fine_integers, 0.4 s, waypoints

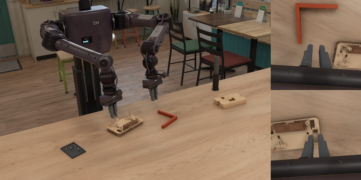R 579 -56 873, 10 4 -99, 32 -95 0, 10. L 536 203 888, 10 3 -99, 35 -94 1, 14. Base. Camera 1965 -524 1662, -84 36 -41, 42 91 -5
57926,-5578,87284,-30746,-4999,-1697,989,53585,20320,88812,-30750,-5532,-1629,1383,0,0,0

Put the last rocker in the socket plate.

58602,-4329,84287,-30674,-5490,-1854,0,53534,21124,88920,-30739,-5545,-1611,1383,-1,1,1
